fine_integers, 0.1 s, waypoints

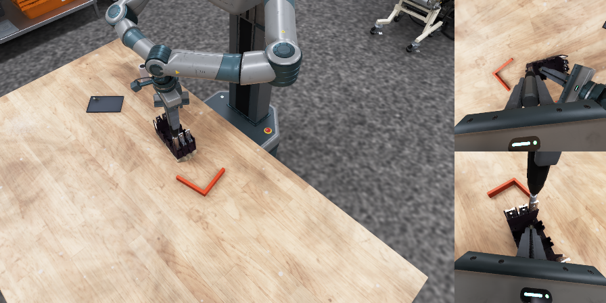R 578 241 64, 38 49 -79, 79 -61 0, 5. L 609 295 213, -1 0 -100, -26 -97 0, 29. Base. Camera 1005 968 1083, -41 -42 -81, -72 70 0
57756,24114,6366,-24478,-11937,-8445,487,60932,29497,21288,-31123,4071,193,2888,0,0,0

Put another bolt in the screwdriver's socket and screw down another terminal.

57786,24152,6178,-24498,-11972,-8361,0,60935,29457,20978,-31023,4084,256,17,-31,-74,1
